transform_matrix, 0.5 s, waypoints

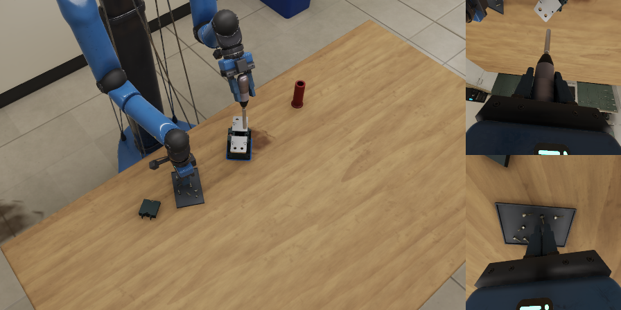R 477 -172 30, 0 2 -100, -98 21 0, 7. L 513 62 325, 56 -13 -81, 19 98 -3, 39. Base. Camera 1242 -577 1359, -45 37 -81, 64 77 -1
right matrix: -0.214 -0.977 0.002 0.477 -0.977 0.214 0.017 -0.172 -0.017 0.001 -1.000 0.030; gripper: 0.007
left matrix: -0.803 0.192 0.565 0.513 0.142 0.981 -0.132 0.062 -0.579 -0.026 -0.815 0.325; gripper: 0.039
base: 0.000 0.000 0.000

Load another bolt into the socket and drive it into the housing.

right matrix: -0.214 -0.977 0.003 0.477 -0.977 0.214 0.018 -0.173 -0.018 0.001 -1.000 0.030; gripper: 0.008
left matrix: -0.846 0.265 0.463 0.525 0.233 0.964 -0.126 -0.034 -0.480 0.001 -0.877 0.295; gripper: 0.001
